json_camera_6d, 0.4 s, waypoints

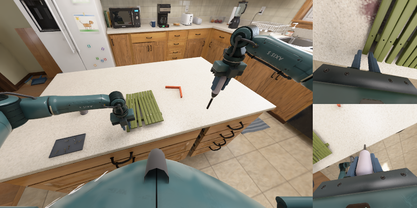R 293 -79 497, 0 70 71, 100 -2 2, 33. L -167 132 590, 1 71 70, 95 -21 21, 20. Base. Head 0 45. Camera 548, 0 -71 -71
{"right": {"position": [0.293, -0.079, 0.497], "rotation": [-0.030, -0.711, 0.703, 1.000, -0.023, 0.020], "gripper": 0.033}, "left": {"position": [-0.167, 0.132, 0.590], "rotation": [-0.299, -0.670, 0.679, 0.954, -0.214, 0.209], "gripper": 0.020}, "base": [0.000, 0.000, 0.000], "head": [0.001, 0.784]}

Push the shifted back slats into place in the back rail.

{"right": {"position": [0.293, -0.080, 0.496], "rotation": [-0.029, -0.706, 0.708, 1.000, -0.018, 0.022], "gripper": 0.000}, "left": {"position": [-0.153, 0.128, 0.592], "rotation": [-0.292, -0.673, 0.680, 0.957, -0.209, 0.203], "gripper": 0.020}, "base": [0.000, 0.000, 0.000], "head": [-0.001, 0.784]}
